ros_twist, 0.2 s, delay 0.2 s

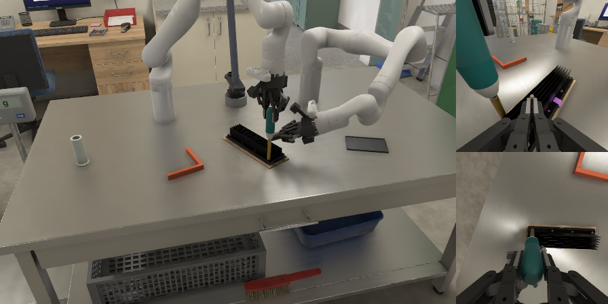R 510 -2 202, 1 0 -100, -88 -47 -1, 31. L 469 37 88, -39 -82 -41, -90 43 0, 2. Camera 1579 -364 778, -82 17 -54, 21 98 -2

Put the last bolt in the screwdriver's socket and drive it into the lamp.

right_twist: {linear: {x: 0.000, y: 0.000, z: 0.000}, angular: {x: 0.00, y: 0.00, z: 0.00}}
right_gripper: {position: 0.000}
left_twist: {linear: {x: 0.000, y: 0.000, z: -0.010}, angular: {x: 0.00, y: 0.00, z: 0.00}}
left_gripper: {position: 0.000}
